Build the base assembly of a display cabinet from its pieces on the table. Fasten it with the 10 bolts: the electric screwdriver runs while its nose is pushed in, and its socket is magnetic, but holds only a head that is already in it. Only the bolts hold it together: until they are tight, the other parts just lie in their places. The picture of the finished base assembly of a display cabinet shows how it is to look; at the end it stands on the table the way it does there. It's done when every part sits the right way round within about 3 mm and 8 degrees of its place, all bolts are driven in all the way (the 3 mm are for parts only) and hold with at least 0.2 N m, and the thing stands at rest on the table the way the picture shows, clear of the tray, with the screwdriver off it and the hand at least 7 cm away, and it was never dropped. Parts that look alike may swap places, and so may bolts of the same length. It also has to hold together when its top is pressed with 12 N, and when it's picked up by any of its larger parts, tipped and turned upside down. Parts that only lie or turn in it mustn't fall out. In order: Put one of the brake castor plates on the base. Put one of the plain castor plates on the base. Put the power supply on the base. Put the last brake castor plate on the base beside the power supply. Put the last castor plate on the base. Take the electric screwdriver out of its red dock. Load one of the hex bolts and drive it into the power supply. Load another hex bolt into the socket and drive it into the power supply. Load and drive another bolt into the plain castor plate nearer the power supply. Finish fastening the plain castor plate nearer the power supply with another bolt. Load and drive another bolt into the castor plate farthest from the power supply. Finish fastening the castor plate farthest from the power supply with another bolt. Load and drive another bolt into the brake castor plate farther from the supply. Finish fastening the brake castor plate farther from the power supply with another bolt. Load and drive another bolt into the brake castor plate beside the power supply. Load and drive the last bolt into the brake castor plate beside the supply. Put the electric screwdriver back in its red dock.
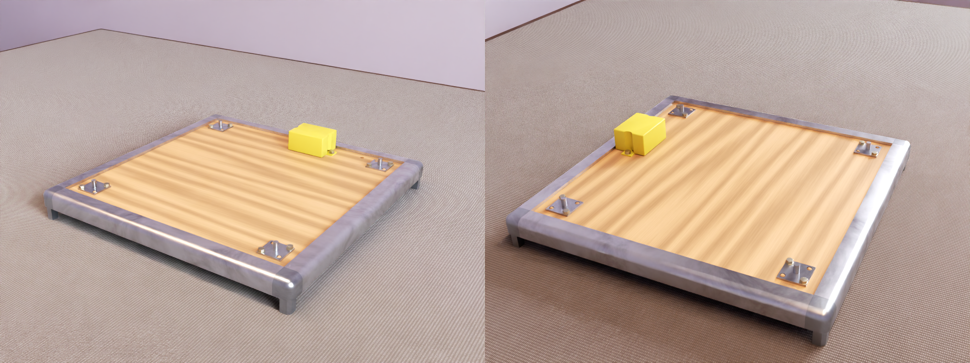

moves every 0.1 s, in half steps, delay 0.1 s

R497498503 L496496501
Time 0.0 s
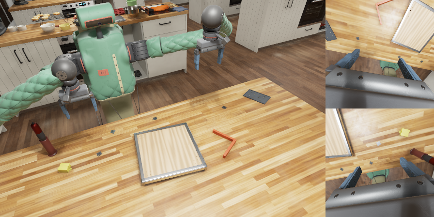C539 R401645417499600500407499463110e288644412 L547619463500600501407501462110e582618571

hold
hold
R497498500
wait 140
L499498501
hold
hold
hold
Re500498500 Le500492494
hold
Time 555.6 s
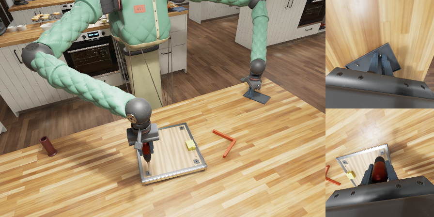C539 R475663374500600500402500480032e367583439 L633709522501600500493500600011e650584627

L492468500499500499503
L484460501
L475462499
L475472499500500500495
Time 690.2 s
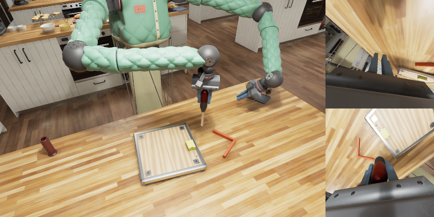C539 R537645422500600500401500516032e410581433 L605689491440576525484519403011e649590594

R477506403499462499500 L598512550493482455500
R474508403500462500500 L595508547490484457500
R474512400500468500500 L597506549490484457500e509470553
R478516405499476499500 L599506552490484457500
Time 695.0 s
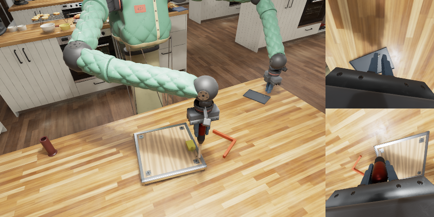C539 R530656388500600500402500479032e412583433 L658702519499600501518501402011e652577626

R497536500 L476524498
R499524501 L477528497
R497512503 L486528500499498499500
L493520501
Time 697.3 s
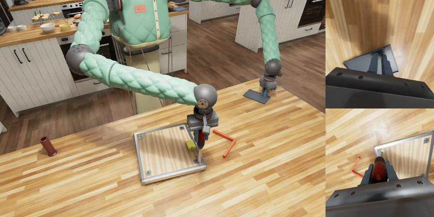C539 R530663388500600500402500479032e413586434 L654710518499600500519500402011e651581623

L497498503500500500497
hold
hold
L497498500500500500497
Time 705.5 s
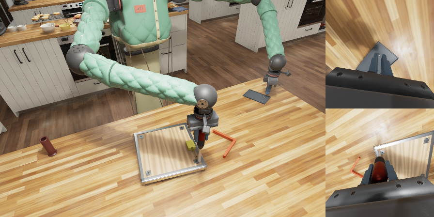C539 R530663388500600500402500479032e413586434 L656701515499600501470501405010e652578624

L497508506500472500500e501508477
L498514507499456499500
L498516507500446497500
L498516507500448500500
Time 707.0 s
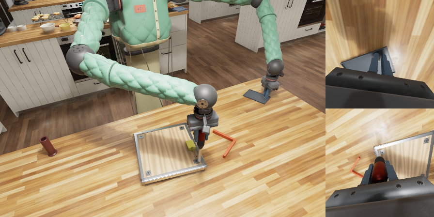C539 R530663388500600500402500479032e413586434 L656709516499600501521501402010e651581622

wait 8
L497498503
L497500503
hold
hold
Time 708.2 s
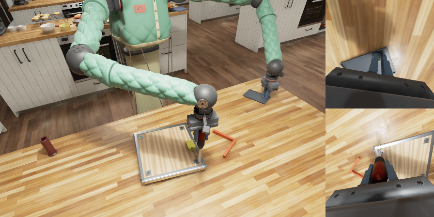C539 R530663388500600500402500479032e413586434 L656710517499600501521501402010e651581622

L497498500499500499497
hold
L497498503500500500497
hold
hold
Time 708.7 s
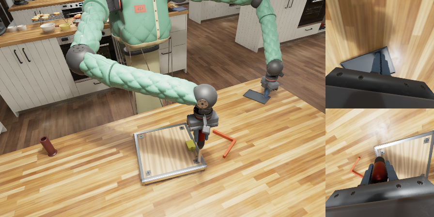C539 R530663388500600500402500479032e413586434 L656710517499600500521500402002e651581622

hold
hold
L497498500500500500508
hold
hold
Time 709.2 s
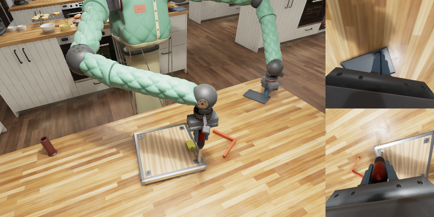C539 R530663388500600500402500479032e413586434 L656710517499600501521501402002e651581622

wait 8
L499492501500500500492
L499480501
L499468501
L497460500
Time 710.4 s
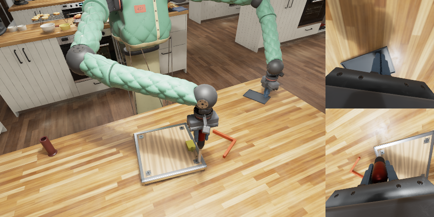C539 R531663388500600500402500479032e413586434 L656708517499600501521501402002e651580623

L497462500
L496476501
hold
hold
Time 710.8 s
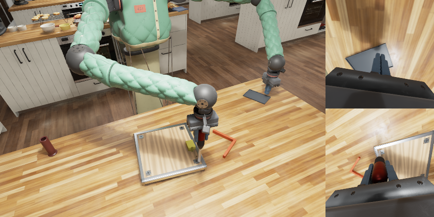C539 R530663388500600500402500479032e412586434 L656702516499600500521501402001e652578625

hold
L499496501
hold
hold
hold
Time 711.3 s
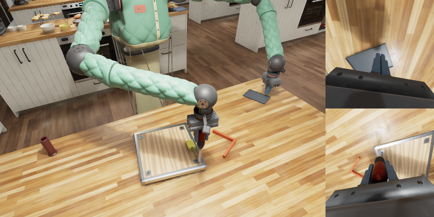C539 R530663388500600500402500479032e413586434 L656702516499600501521501402001e652578625

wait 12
R496498501
R496502501
R496502501
R497498500
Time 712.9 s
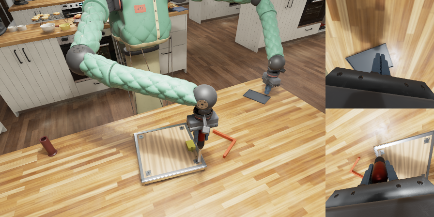C539 R530664388500600500402500479032e413586434 L656702516499600501521501402001e652578625

R499496501
hold
R498498504
hold
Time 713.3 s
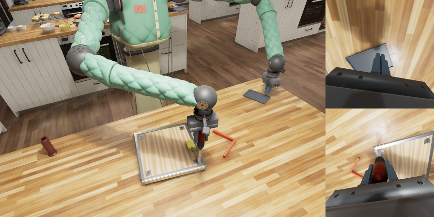C539 R530664388500600500402500479032e413587434 L656702516499600501521501402001e652578625

R497498503
R494496503
hold
R493496501
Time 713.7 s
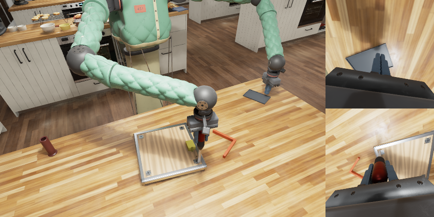C539 R530664388500600500402500479032e412587434 L656702516499600501521501402001e652578625

R494498500
hold
R497498500
R499498499
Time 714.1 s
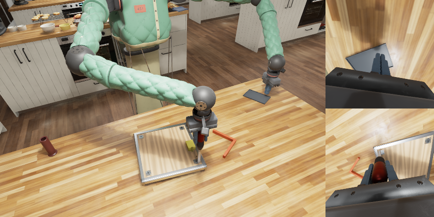C539 R530665388501600500402501479032e412587434 L656702516499600501521501402001e652578625

hold
R499496501
hold
R497498503
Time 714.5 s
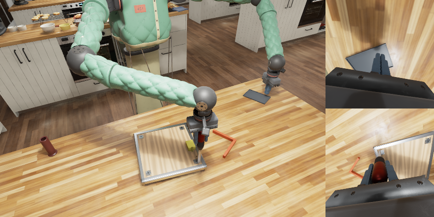C539 R530665388500600500402500479032e413587434 L656702516499600501521501402001e652578624

hold
hold
hold
hold
hold
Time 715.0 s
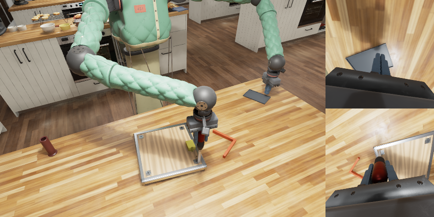C539 R530665388500600500402500479032e413587434 L656702516499600501521501402001e652578624

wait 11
R499502501
hold
R497504503
hold
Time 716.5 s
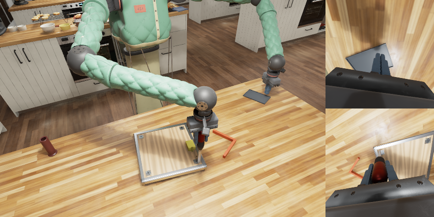C539 R530665388500600500402500479032e413587434 L656702516499600501521501402001e652578624

R496504501
hold
R496504501
hold
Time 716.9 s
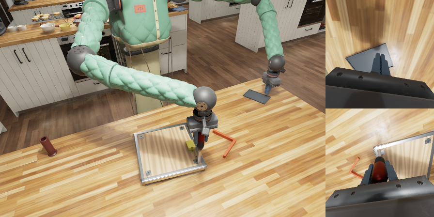C539 R530665388500600500402500479032e413587434 L656702516499600501521501402001e652578624

R497504503
R497504503
R497506503
hold
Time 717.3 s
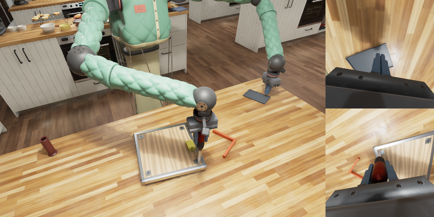C539 R530665388500600500402500479032e413587434 L656702516499600501521501402001e652578624

hold
hold
R494504503
hold
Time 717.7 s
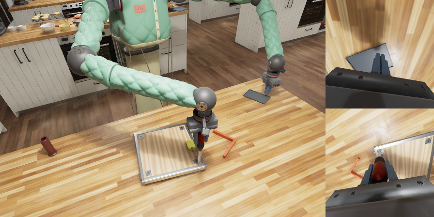C539 R530666388500600500402500479032e413587434 L656702516499600501521501402001e652578624

R496504501
hold
R497506503
hold
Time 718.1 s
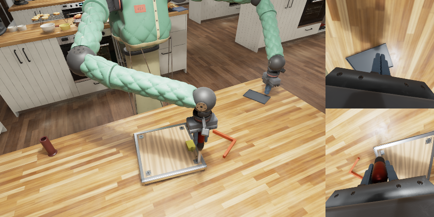C539 R530666388500600500402500479032e413588434 L656702516499600501521501402001e652578624

hold
hold
hold
R496506501
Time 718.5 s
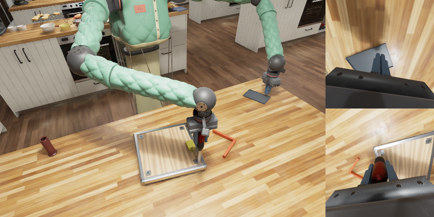C539 R530666388500600500402500479032e413588434 L656702516499600501521501402001e652578624

hold
hold
R497504503
hold
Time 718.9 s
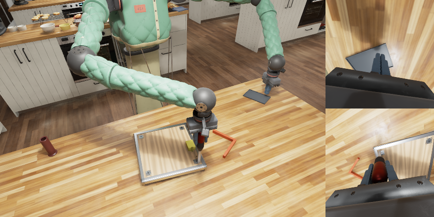C539 R530666388500600500402500479032e413588434 L656702516499600501521501402001e652578624

R497506503
hold
hold
hold
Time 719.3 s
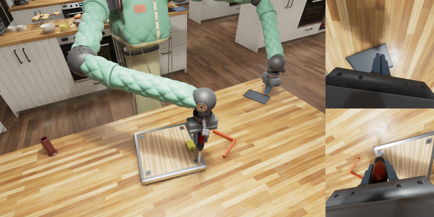C539 R530666388500600500402500479032e413588434 L656702516499600501521501402001e652578624

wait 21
R499500501
R499492501
R499486501
R499486501
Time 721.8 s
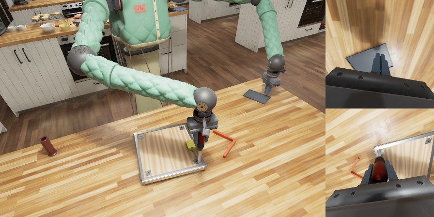C539 R530665388500600500402500479032e413587434 L656702516499600501521501402001e652578624

R499486501
R499486501
hold
hold
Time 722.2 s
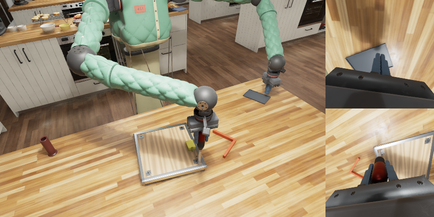C539 R530664388500600500402500479032e413587434 L656702516499600501521501402001e652578625

hold
hold
hold
hold
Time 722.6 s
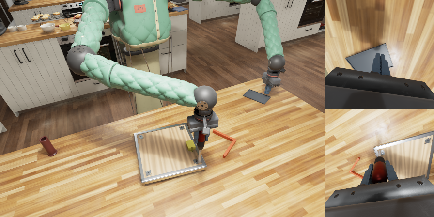C539 R531664388500600500402500479032e413587434 L656702516499600501521501402001e652578625

hold
hold
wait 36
R497484503 L499490501
R497464503 L499476501
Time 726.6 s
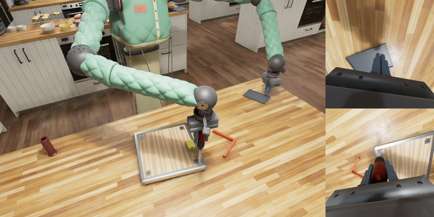C539 R530664388500600500402500479032e413586434 L656702516499600501521501402001e652578625

R498446513 L480464494e503494483
R501436530500502500500e510474496 L448460478501502504500
R506442547500506500500 L419464464504504510500
R511452558500512500500 L403474460508506517500
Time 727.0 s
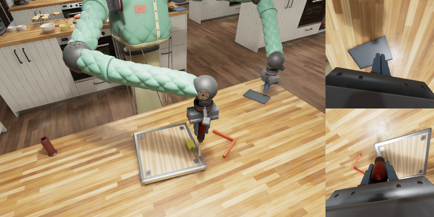C539 R531654392500600500402500480032e411583433 L650696513497600501520502402001e652576624

R513470568500518500500 L400488462509508524500
R513472571500524500500 L398490462511512531500
R511476572501526499500 L398488465510514537500
R512478577501528499500 L393488464510516540500
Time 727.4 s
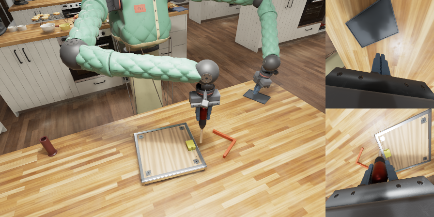C539 R534647407500600500400500497032e409579432 L626693504475596510510513401001e652581612

R511480578500530500500 L393488461510516540500
R510478574500530500500 L395488459509516538500e486540413
R511478575501528501500 L395488459506516541500
R513480574503528500500 L398488462506518541500
